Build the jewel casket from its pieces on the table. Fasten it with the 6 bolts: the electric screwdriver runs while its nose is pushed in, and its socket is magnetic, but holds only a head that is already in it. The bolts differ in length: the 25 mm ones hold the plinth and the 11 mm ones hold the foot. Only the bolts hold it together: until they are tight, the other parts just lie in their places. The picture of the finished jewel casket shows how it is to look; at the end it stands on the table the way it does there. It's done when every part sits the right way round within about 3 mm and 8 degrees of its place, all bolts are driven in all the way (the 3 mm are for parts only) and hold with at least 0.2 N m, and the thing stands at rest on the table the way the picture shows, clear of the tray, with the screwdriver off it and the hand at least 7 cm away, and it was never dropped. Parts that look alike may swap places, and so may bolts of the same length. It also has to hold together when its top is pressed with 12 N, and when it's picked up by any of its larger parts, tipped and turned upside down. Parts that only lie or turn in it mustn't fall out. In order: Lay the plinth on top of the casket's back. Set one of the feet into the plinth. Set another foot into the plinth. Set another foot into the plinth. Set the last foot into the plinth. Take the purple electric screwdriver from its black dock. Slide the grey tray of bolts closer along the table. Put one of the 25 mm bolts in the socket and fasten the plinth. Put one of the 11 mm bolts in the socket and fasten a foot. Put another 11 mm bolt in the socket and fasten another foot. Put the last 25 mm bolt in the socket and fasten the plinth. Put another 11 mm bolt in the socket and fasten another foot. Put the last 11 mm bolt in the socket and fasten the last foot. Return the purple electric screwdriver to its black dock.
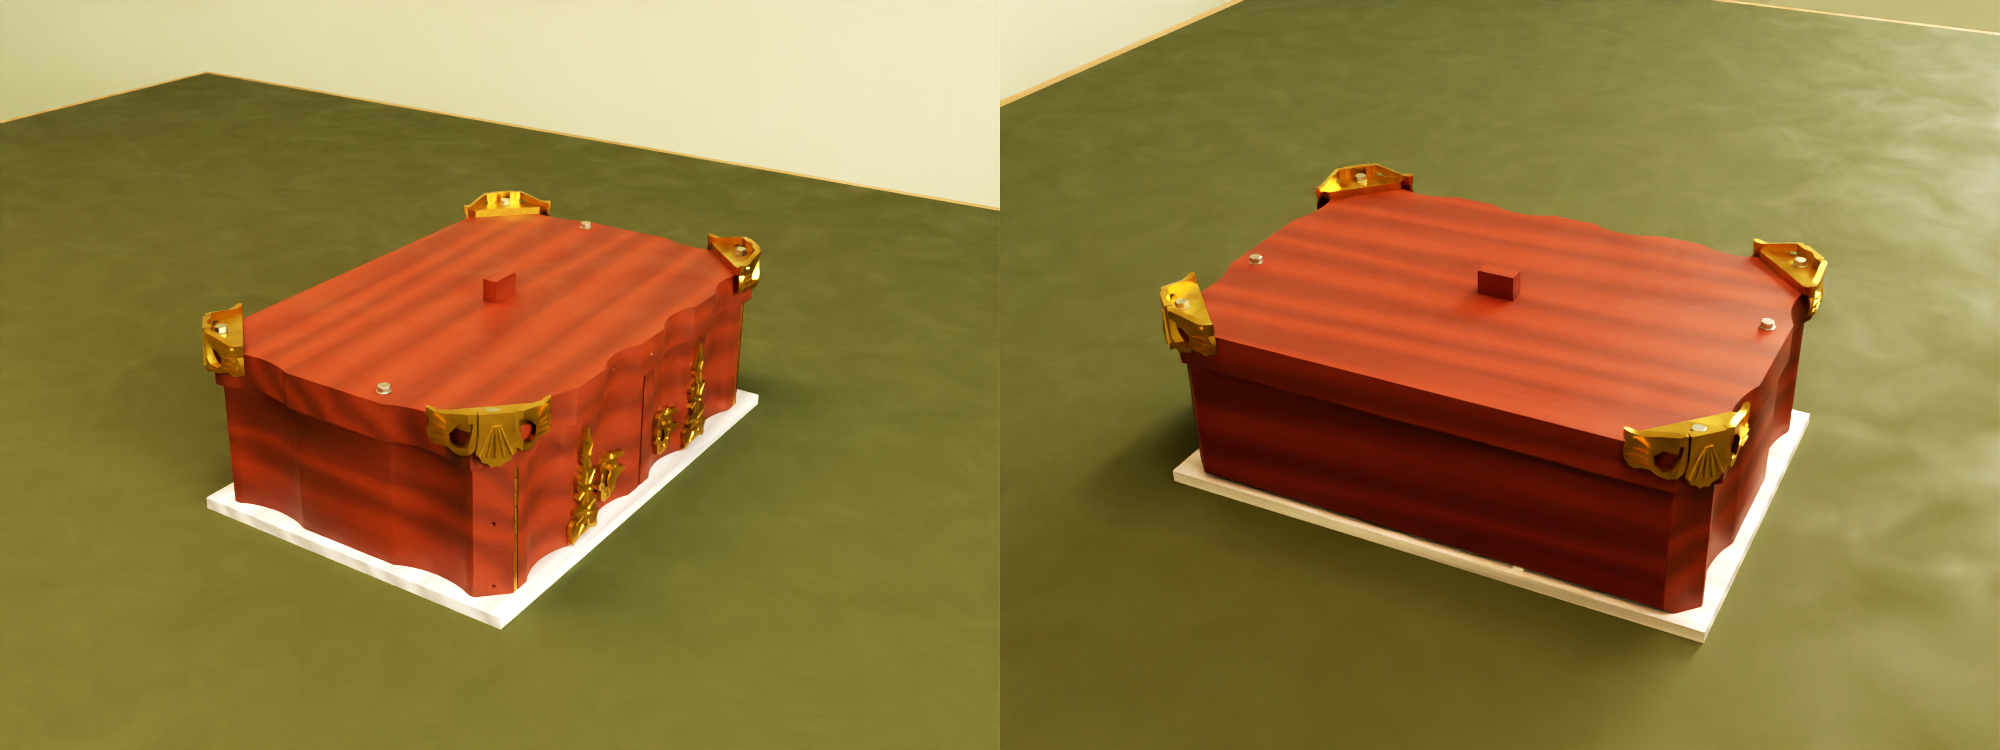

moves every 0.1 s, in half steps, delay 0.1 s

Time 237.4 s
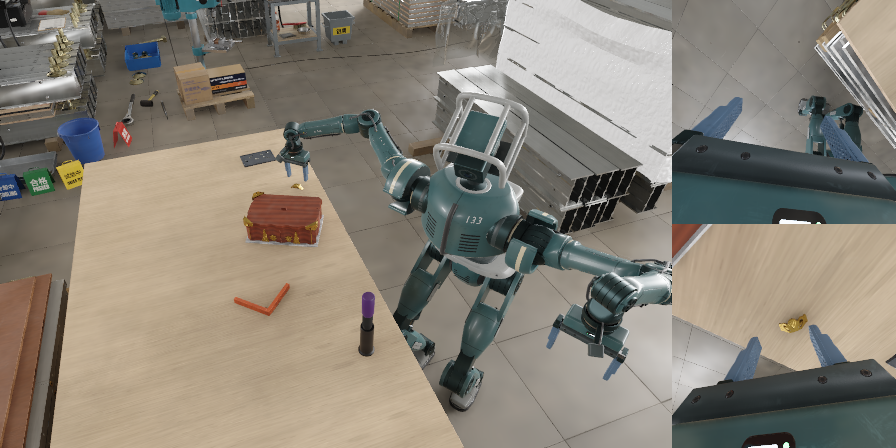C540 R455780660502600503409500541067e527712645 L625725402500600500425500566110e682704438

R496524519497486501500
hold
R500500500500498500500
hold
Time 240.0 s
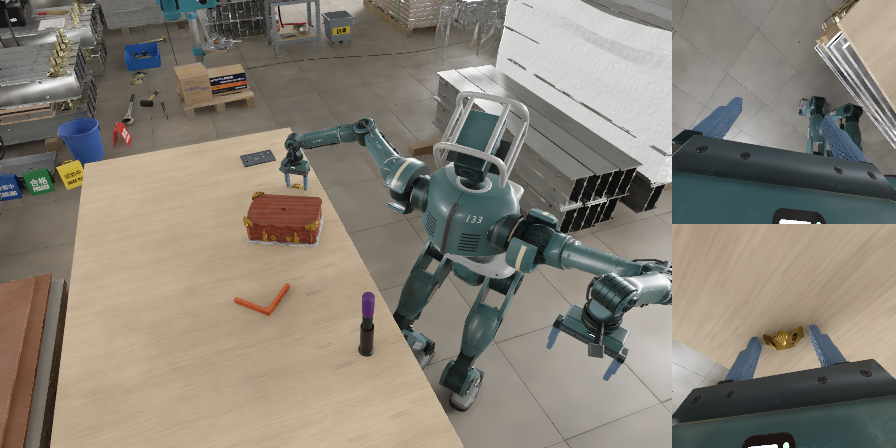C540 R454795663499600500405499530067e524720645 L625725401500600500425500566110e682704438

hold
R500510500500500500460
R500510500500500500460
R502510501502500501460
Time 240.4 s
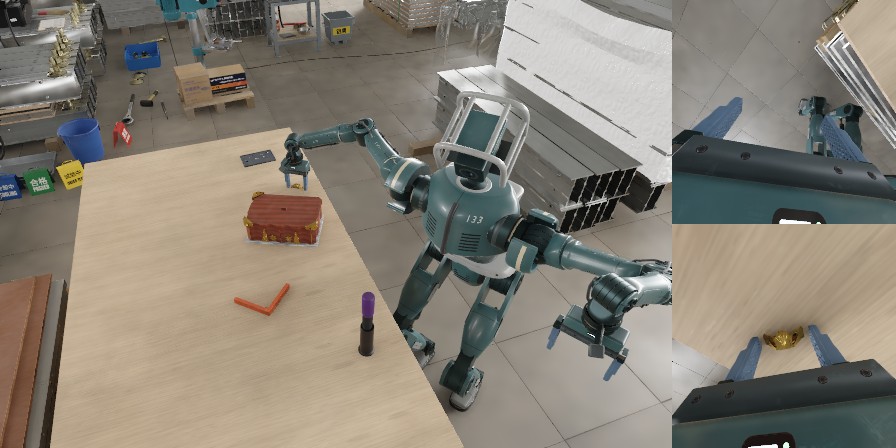C540 R454795663500600500405500530062e524720645 L626726401500600500425500566110e682704438

R502510501502500501460
R502510501500500500490
R499510502500500500490
R499510502502500501490
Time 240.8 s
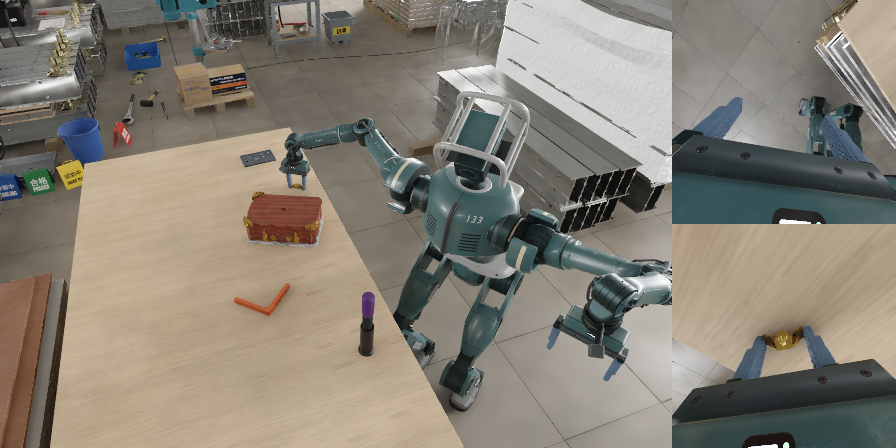C540 R454795663500600500405500530052e524720645 L626726401500600500425500566110e682704438

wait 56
R500506500
R500486500
R502460497498500499500
R510430483494504494500
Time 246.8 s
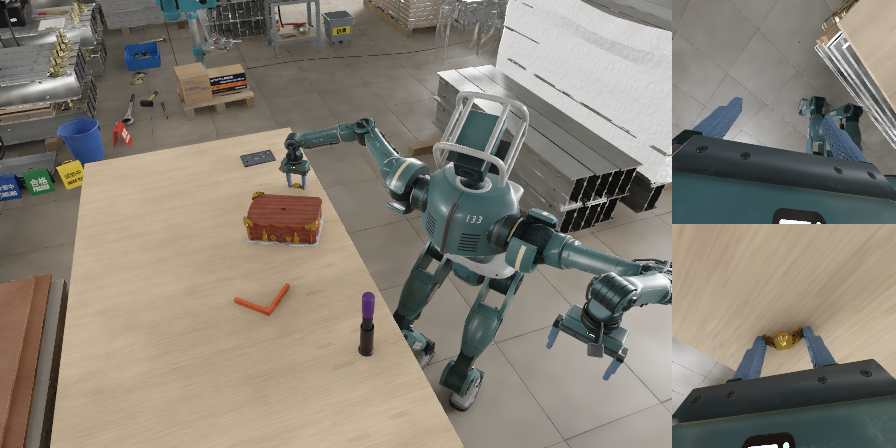C540 R454793663499600500405499530052e524719645 L625725402500600499425500566110e682704438

R519416467487508490500e513476501
R530412448481514485500
R538414437478518478500
R546420427475520475500
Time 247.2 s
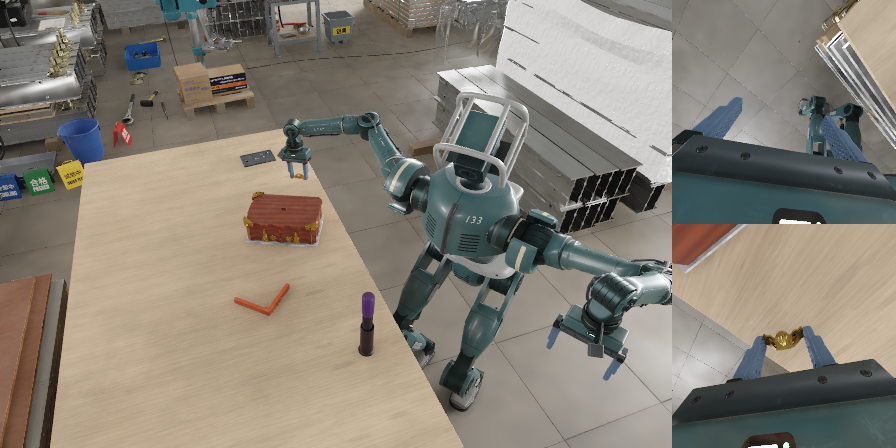C540 R459776655507599490408510537052e527714645 L625725402500600499425500566110e682704438

R553426422473524471500
R559432421471526465500
R560436419471528463500e509454489
R564440415471532458500e512446486
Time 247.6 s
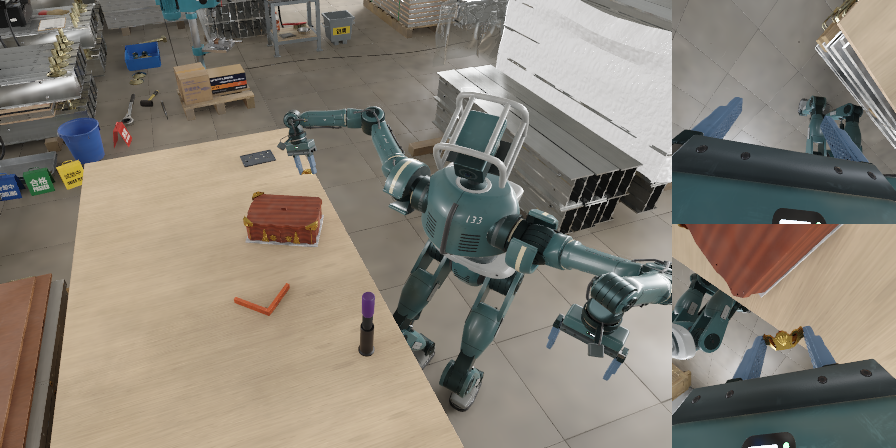C540 R470760639524592469420537547052e530708645 L625725402500600499425500566110e682704438

R568444412471536454500
R567450414470536451500
R565454417472538447500
R558456422474540444500
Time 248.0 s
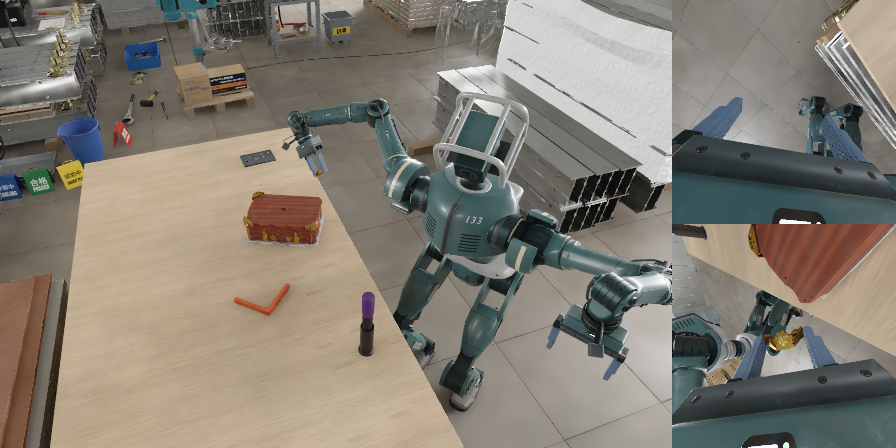C540 R484749620541572444451569553052e534700643 L625725402500600499425500566110e682704438

R550462427476542445500
R541470436476542445500
R533474443479542444500
R522478448480540445500
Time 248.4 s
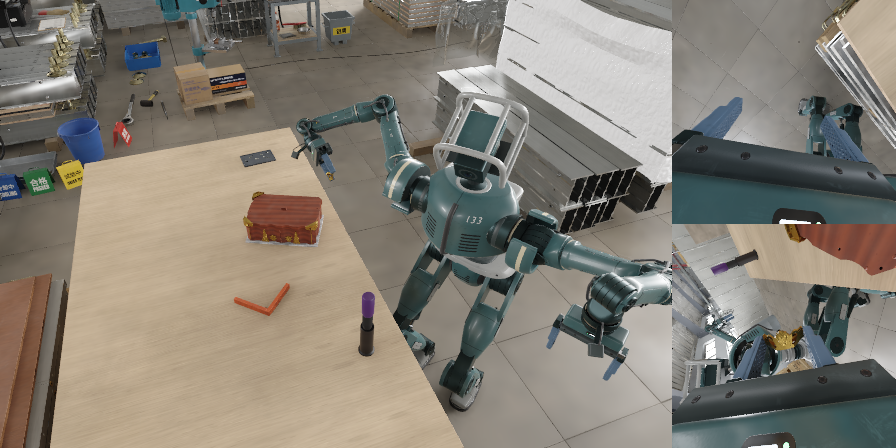C540 R494742606543543421498588547052e540696643 L625725401500600499425500566110e682704438

R514482455480540445500
R505486464480542445500
R498492471482542446500
R491496476484544447500
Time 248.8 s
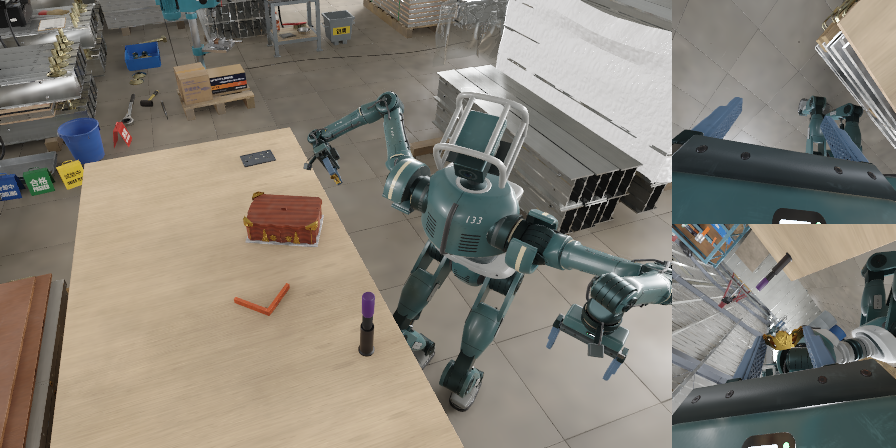C540 R496738597529515405545585527052e544692641 L625725401500600499425500566110e682704438

R484502484484544447500
R478508494483544449500
R474514501483546449500e503484490
R472520509484546452500e485472482
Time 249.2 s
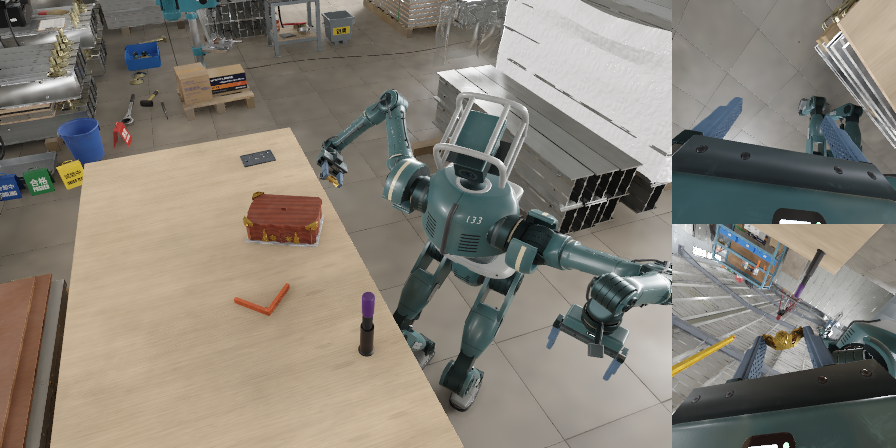C540 R492739594498497400579562497052e547690640 L625725401500600499425500566110e682704438

R469526519484548454500e460464473
R467534530484550454500e439468470
R467544539483552456500e427480470
R470556549486554460500e441502487
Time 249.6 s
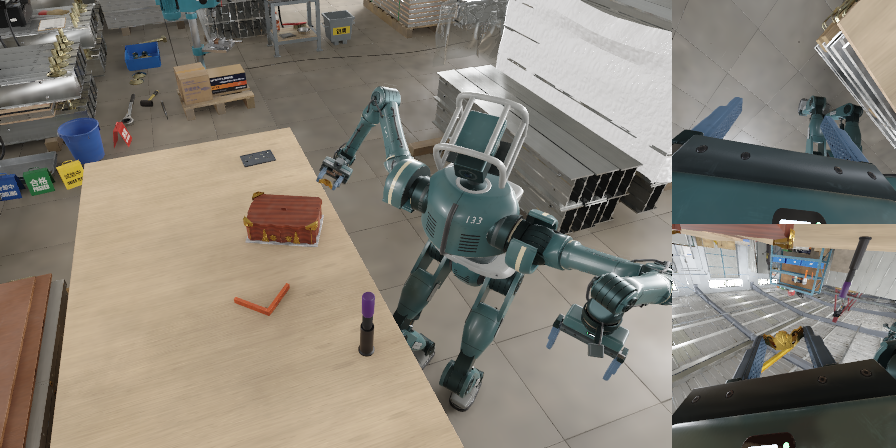C540 R486744598465492407587533465052e539683635 L625725401500600500425500566110e682704438

R475566557488552464500
R483570555489548471500
R489568547491540479500
R493558537495528484500
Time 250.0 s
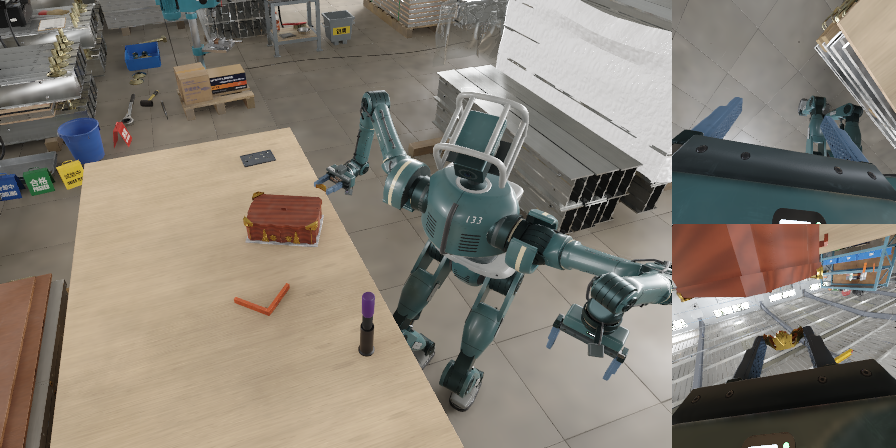C540 R481759610429497429570505429052e531686635 L625725402500600499425500566110e682704438

R494540527497518489500
R498520512
hold
R500500500500500500500
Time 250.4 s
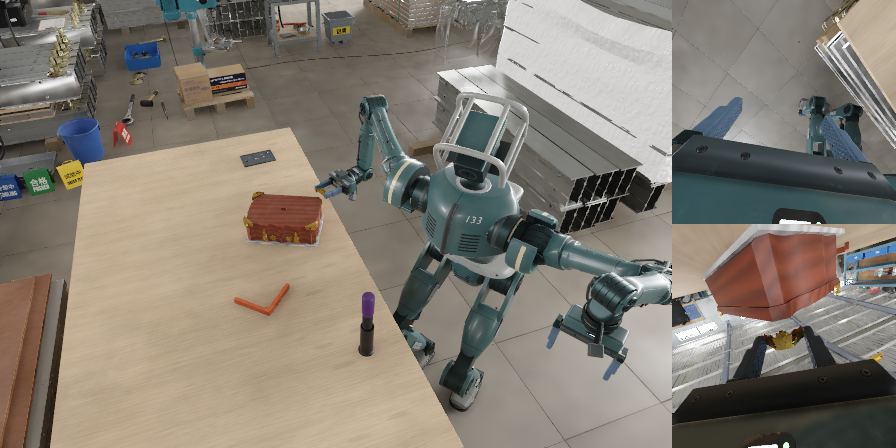C540 R480766615422501438562499422052e530692638 L625725401500600500425500566110e682704438

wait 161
R498504499
R496506495
R494508494
R496508495
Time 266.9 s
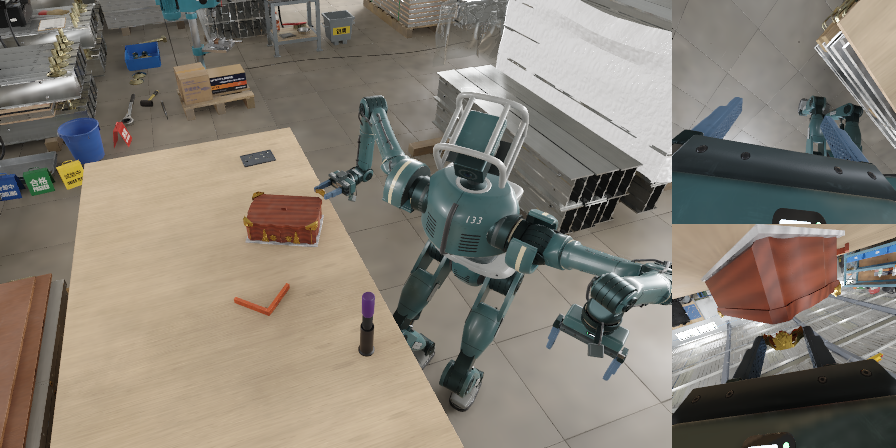C540 R480767614422500438562499422052e530693639 L625725401500600500425500566110e682704438

R496510495
R496510495
R496510495
R496510495
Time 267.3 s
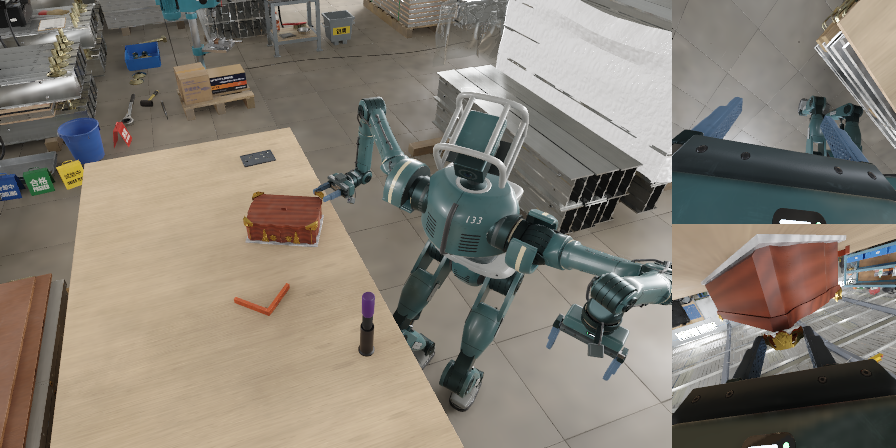C540 R479769613422500438562499422052e529694639 L625725401500600500425500566110e682704438

R495510497
R497512498
R500512500
R500512500
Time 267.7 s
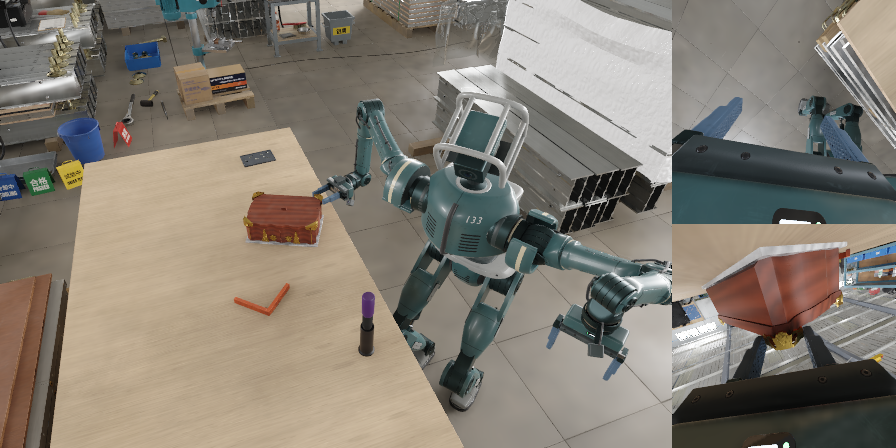C540 R478771613422500438562499422052e527696640 L625725401500600500425500566110e682704438

R500500500
hold
hold
hold
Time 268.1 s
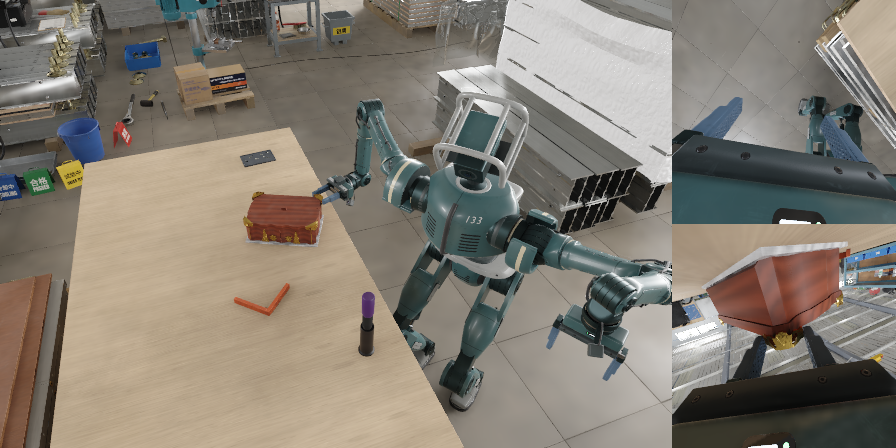C540 R478771613422500438562499422052e527697640 L625725401500600500425500566110e682704438

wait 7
R498500499502498501500
R498500496
R495500497500498500500
hold
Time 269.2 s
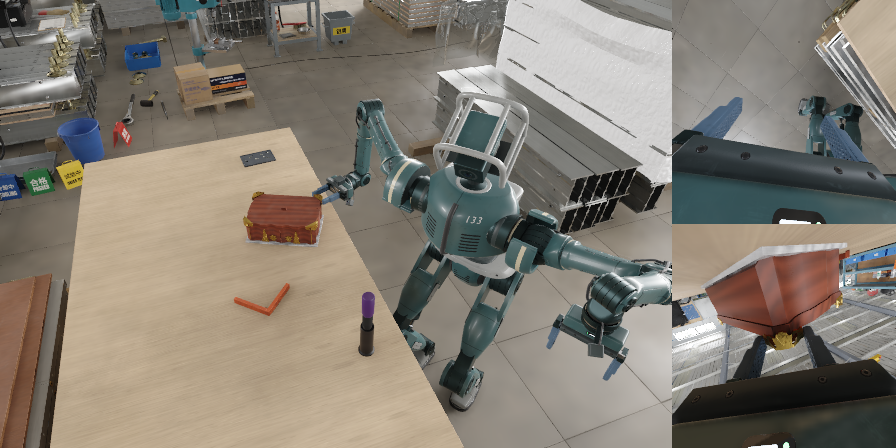C540 R478771612422501437563500422052e527696640 L625725401500600499425500566110e682704438

R498502496500498500500
hold
R497502498500500500500
R497502498500502500500
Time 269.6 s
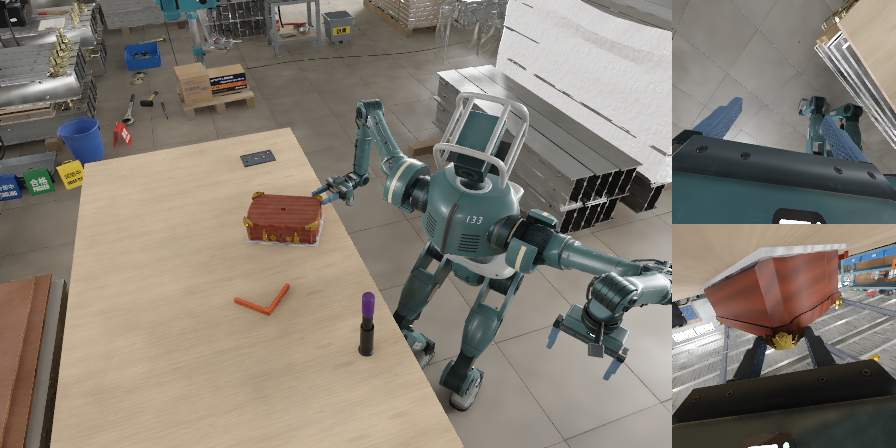C540 R477771612423501437563499423052e527697640 L625725402500600499425500566110e682704438

R498502499500500500500
R499504497
R499504497
hold
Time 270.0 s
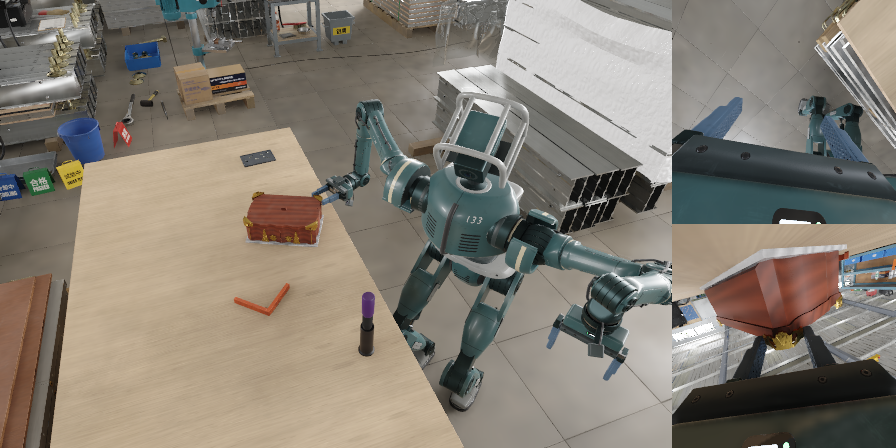C540 R477772612423501437563500423052e527697640 L625725401500600499425500566110e682704438

R498504499
hold
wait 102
R498504499501500498514
hold
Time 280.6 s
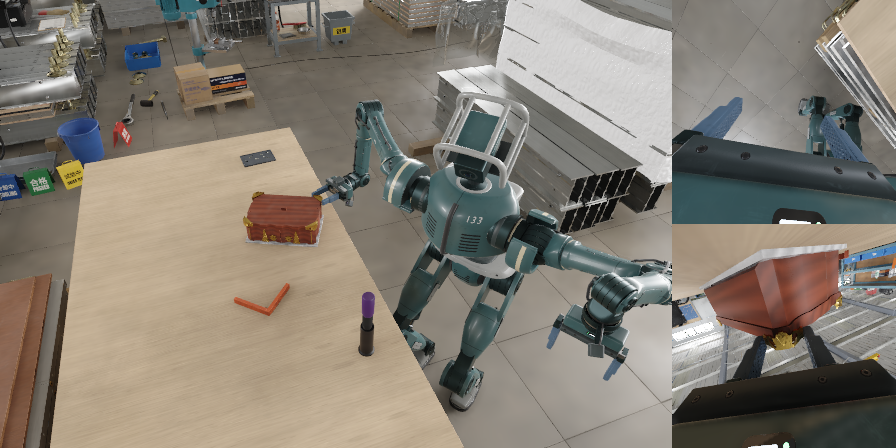C540 R477772612423500437563499423052e526697640 L626725401500600500425500566110e682704438

R500502500500500500500
hold
hold
R508496507
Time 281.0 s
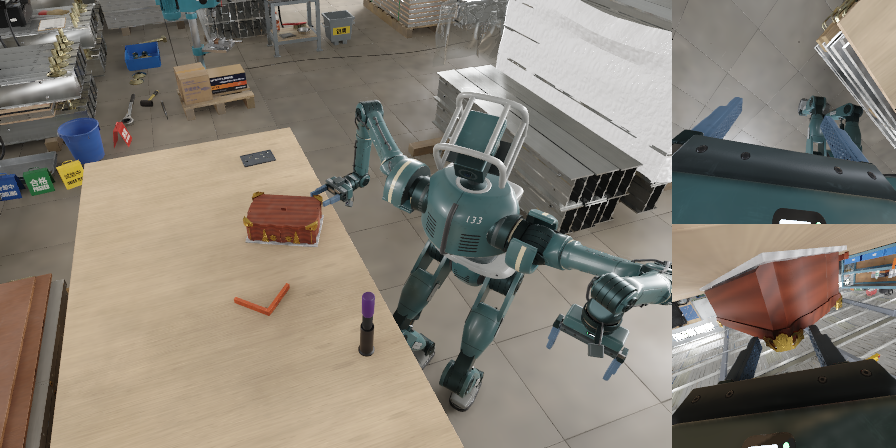C540 R477772612423500437563499423066e526698640 L625725401500600500425500566110e682704438

R521490516
R526474519
R519458515
R509452508
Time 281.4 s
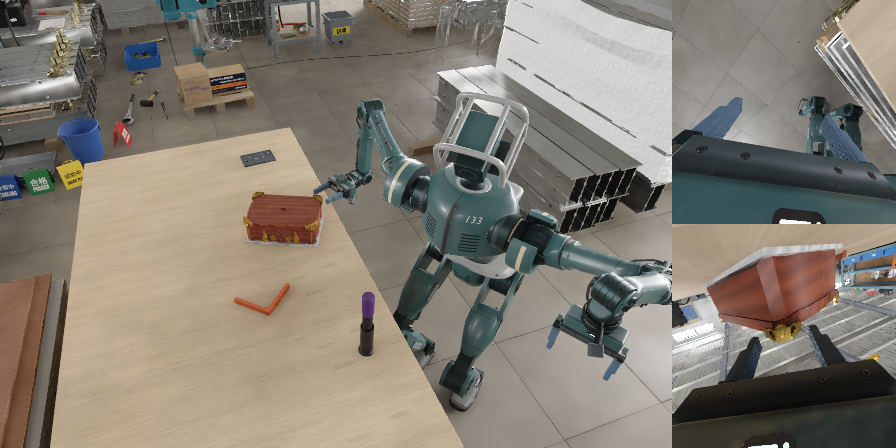C540 R481770615423501437563499423066e528695639 L625725402500600499425500566110e682704438

R504458505
R502472501
R500488500
hold
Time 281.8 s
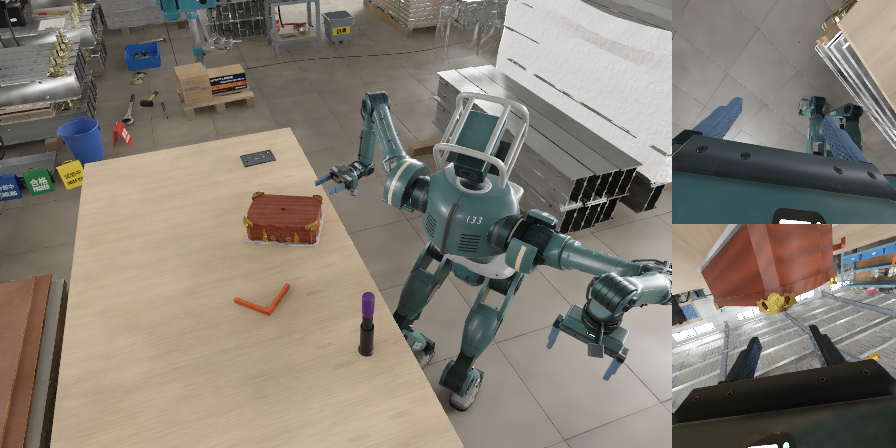C540 R482761616423501437563499423066e532688636 L625725401500600499425500566110e682704438

hold
hold
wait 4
R500496500 L500496500
R500486500 L500486500
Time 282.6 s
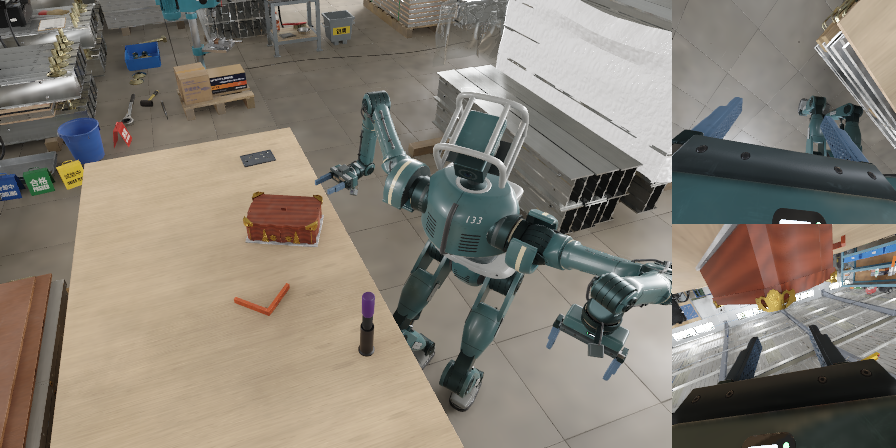C540 R482761616423500437563499423066e532687636 L625725401500600500425500566110e682704438

R500474500e500472500 L500474500e500472500
R500462500e497460505 L500462500e503458499
R500452500e496450507 L500452500e504448498
R500444500e497442505 L500444500e504442498
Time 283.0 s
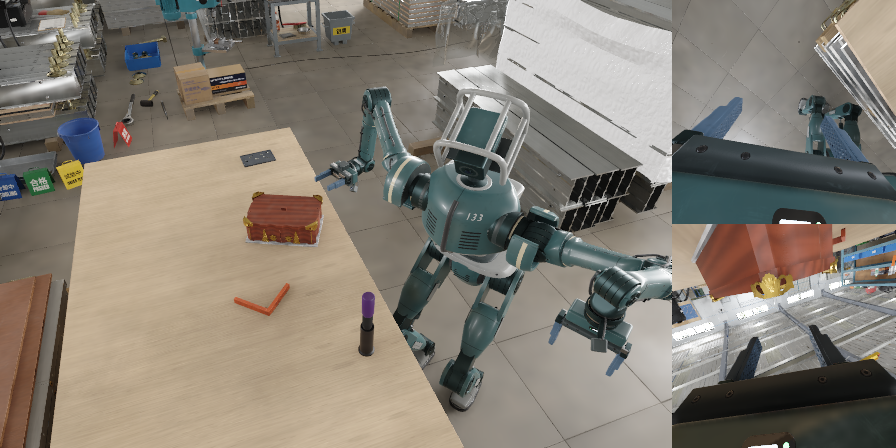C540 R482755616423500437563499423066e532682636 L625720401500600499425500566110e681699439

R500434500e497434505 L500436500e502434497
R500430500e498428508 L500430500e505430496
R500430500e497426514 L500430500e506428494
R500430500e494424519 L500430500e507426492
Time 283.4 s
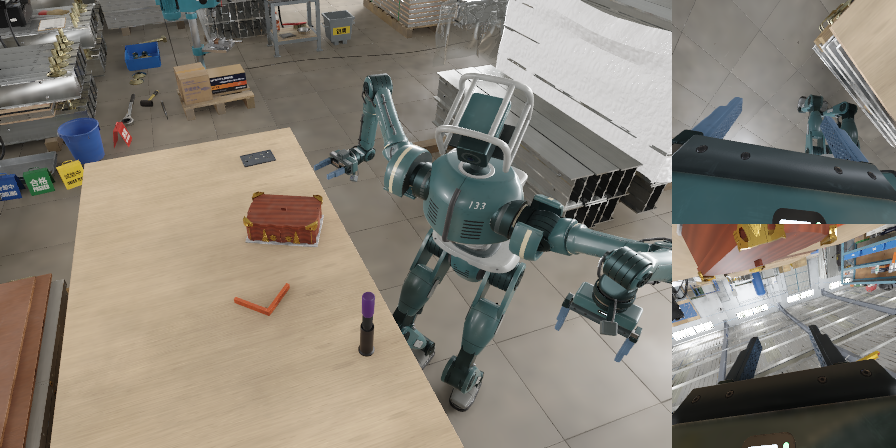C540 R482742616423500437563499423066e533669634 L625707401500600500425500566110e681686439

R500434500e493426524 L500436500e510428490
R500440500e490432529 L500442500e512434486
R500450500e490440534 L500452500e513444485
R501460498e489448535 L500460500e514454483
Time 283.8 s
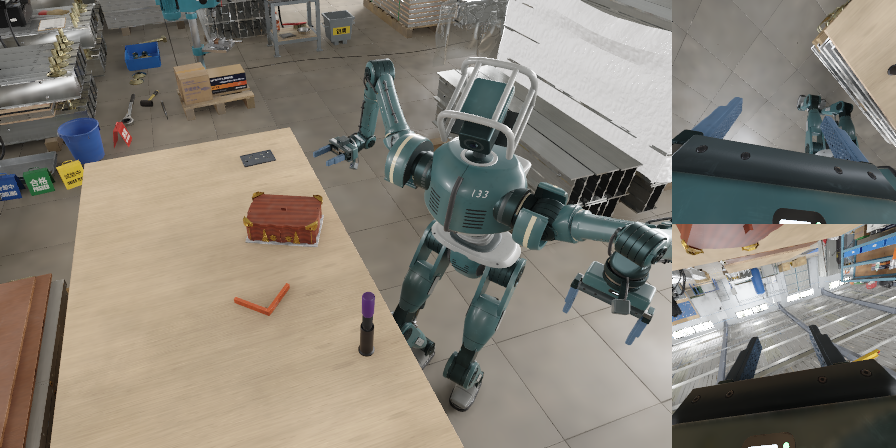C540 R482728616423500437563499423066e533656632 L625693401500600500425500566110e680673440

R501472498e488460537 L500472500e514466483
R500488500e488476533 L500488500e513480485
Re491488527 Le511492488
R500500500
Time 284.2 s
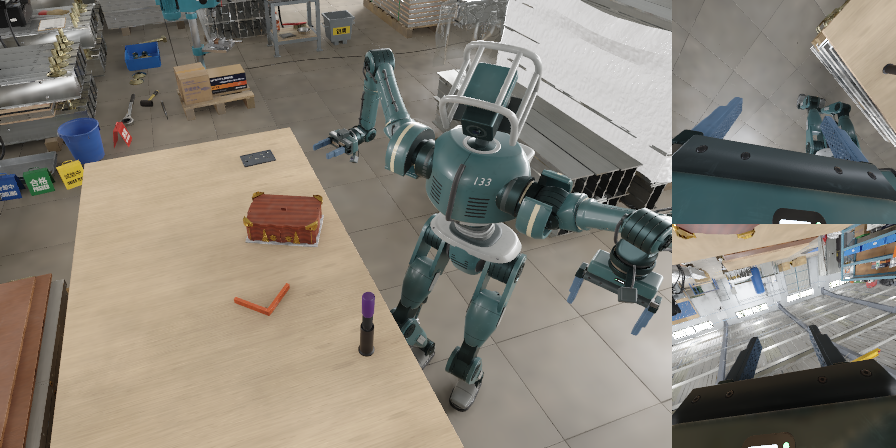C540 R482722616423500437563499423066e532649634 L625687401500600499425500566110e681666439

L500500500
hold
hold
hold
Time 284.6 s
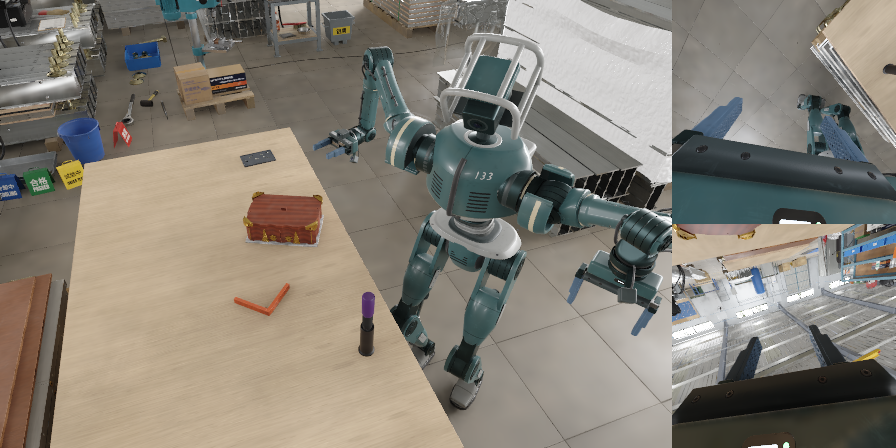C540 R482722616423500437563499423066e532649636 L625687401500600500425500566110e682666439

hold
hold
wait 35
Le502492504
hold
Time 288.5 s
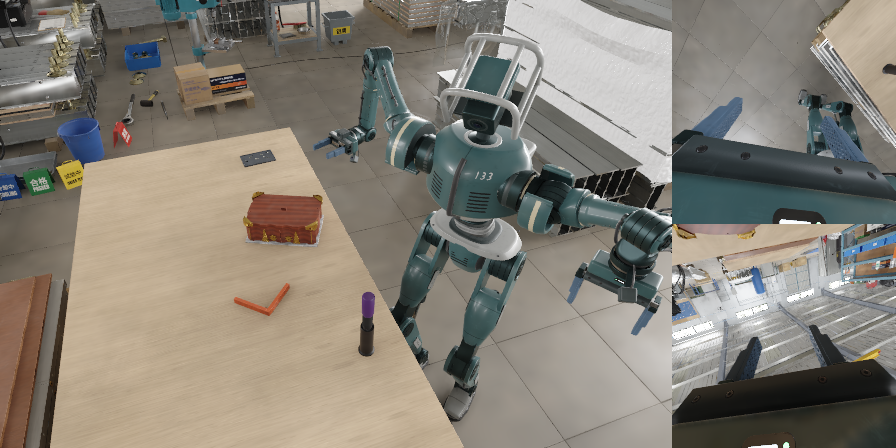C540 R482722616423500437563499423066e532649636 L625687401500600500425500566110e681666439

hold
L497500501500500500460
L483498509500500500460
L463496520500500500460e483494490
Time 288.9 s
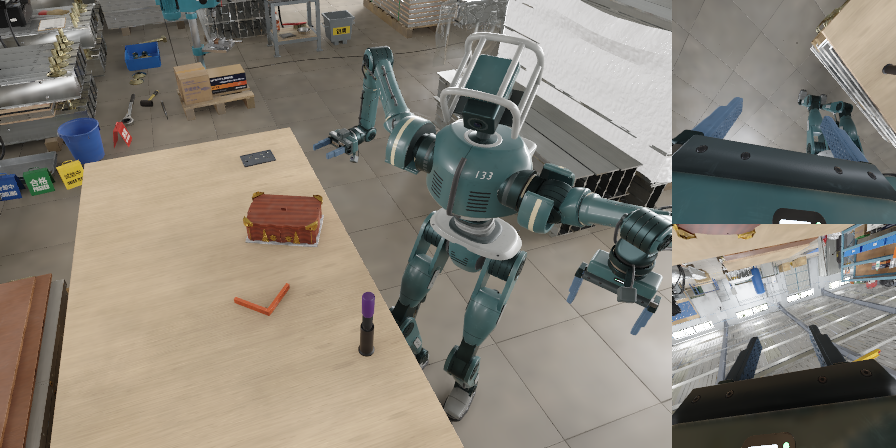C540 R482722616423500437563499423066e532649636 L625687402500600499425500566105e682665439

L438494532500500500462e470490483
L422496541
L413498545
L411502548
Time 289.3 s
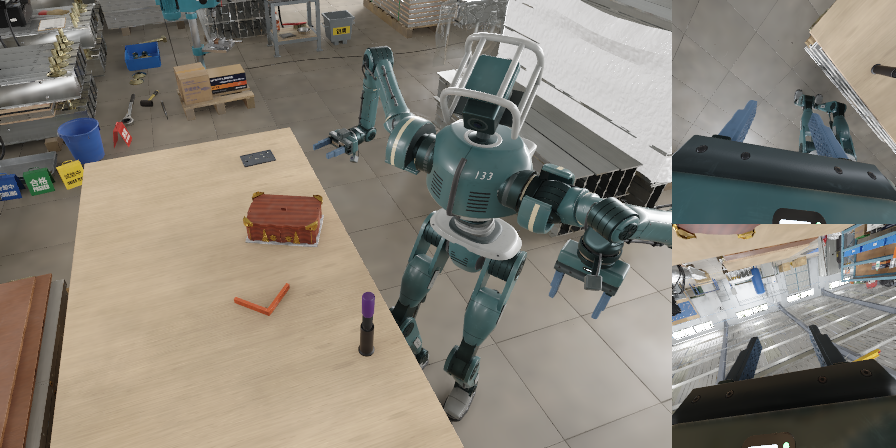C540 R482722616423501437563499423066e532649636 L611686409500600499425501566069e676662436

L408506549
L408510549e441460494
L407512546
L409514547
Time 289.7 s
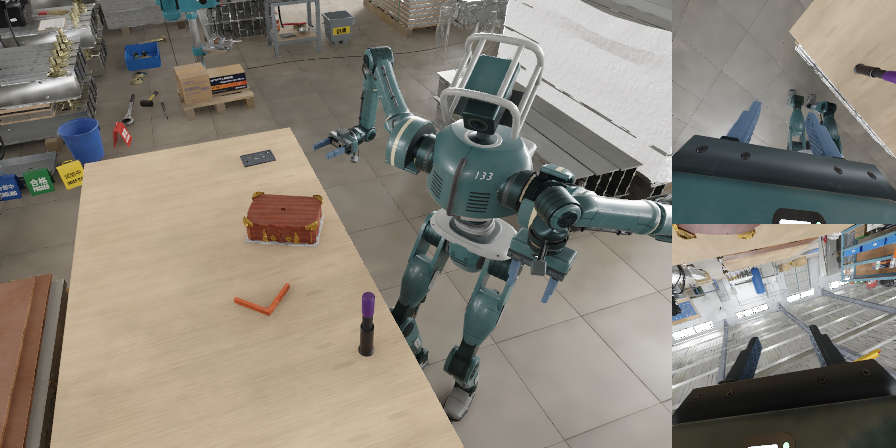C540 R482722616423501437563499423066e532649636 L592687419500600499425501566062e665654434

L410518545e430468497
L409522547
L412524546
L412528546
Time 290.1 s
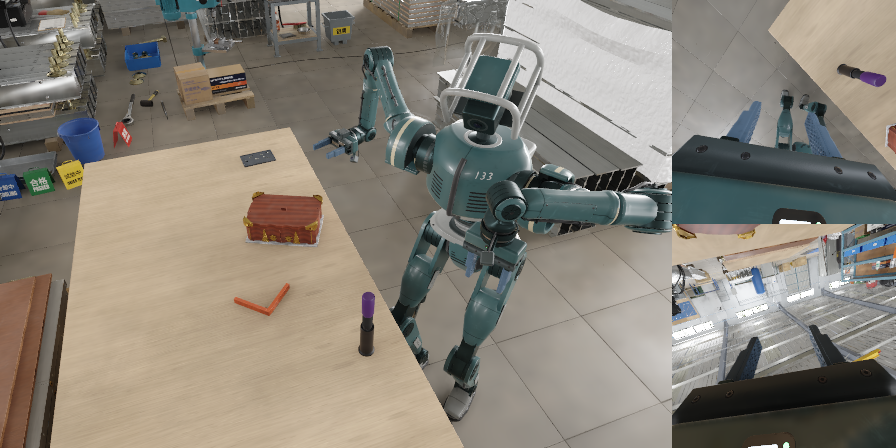C540 R482722616423500437563499423066e532649636 L573691430501600500425501566062e649647434

L410530545e418484506
L413534545
L415536544
L418542543e417500513
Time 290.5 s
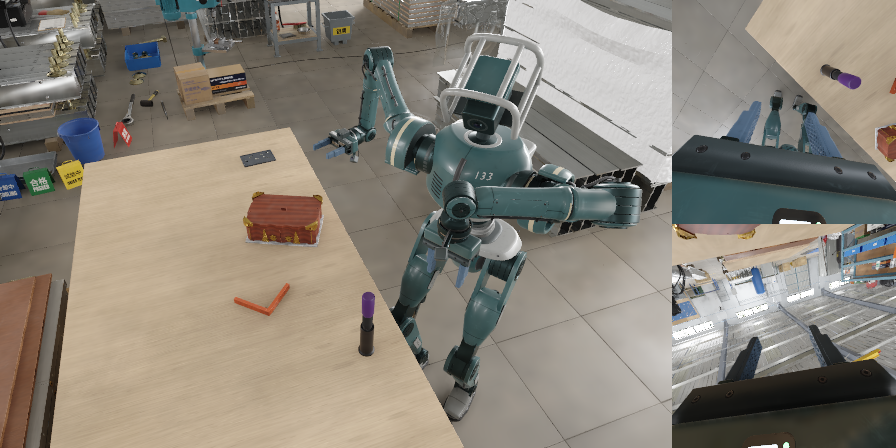C540 R482722616423500437563499423066e532649636 L554698440500600500425501566062e632644435

L419546541
L420550540
L422554541
L424558540
